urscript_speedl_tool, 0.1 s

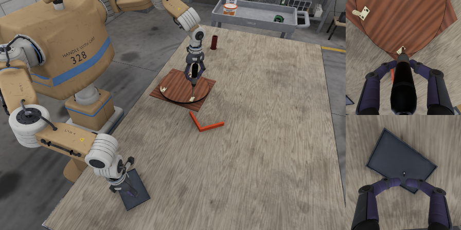R -165 797 375, 7 99 12, 88 0 -48, 9, tips 0 -13 130, 0 12 131. L 115 672 927, 4 100 -3, 92 -2 40, 23, tips 0 20 146, 0 -20 146. Base. Camera 824, 1 71 70, 100 -1 0

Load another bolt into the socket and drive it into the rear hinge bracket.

speedl(in_tool([0.000, 0.000, 0.000, 0.00, 0.00, 0.00]), a=5) # right
rq_move(236) # right
set_thumb([0.000, 0.000, 0.000]) # right
set_index([0.000, 0.000, 0.000]) # right
speedl(in_tool([-0.001, 0.000, 0.013, 0.00, 0.00, 0.00]), a=5) # left
rq_move(238) # left
set_thumb([0.000, 0.000, 0.000]) # left
set_index([0.000, 0.000, 0.000]) # left
set_base([0.000, 0.000, 0.00])
